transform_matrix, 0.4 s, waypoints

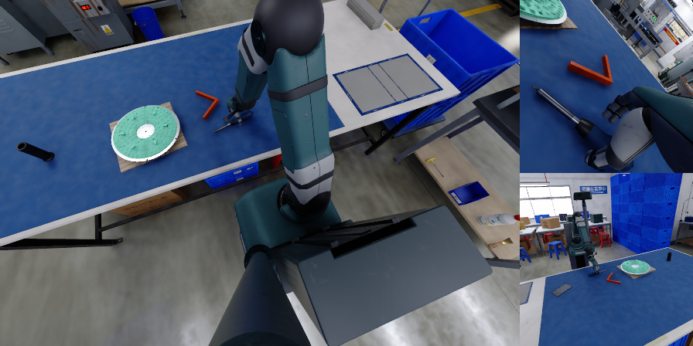R 542 85 42, 0 -3 -100, 98 18 0, 58, tips 15 10 124, 21 83 125, 4 83 125. Base. Camera -7 155 707, 34 -12 -93, -33 -95 0
matrix: -0.184 0.983 0.001 0.542 0.983 0.184 -0.028 0.085 -0.028 -0.005 -1.000 0.042; gripper: 0.058; thumb: 0.015 0.010 0.124; index: 0.021 0.083 0.125; middle: 0.004 0.083 0.125
base: 0.000 0.000 0.000

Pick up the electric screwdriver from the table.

matrix: -0.184 0.983 0.002 0.542 0.983 0.184 -0.027 0.085 -0.027 -0.003 -1.000 0.021
